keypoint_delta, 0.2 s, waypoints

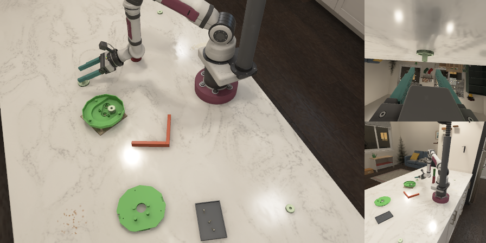R -405 887 916, -92 37 -15, 15 -1 -99, 56. Camera 943, -1 80 61, 100 1 0

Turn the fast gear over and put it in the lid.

R500508501500500502499500502
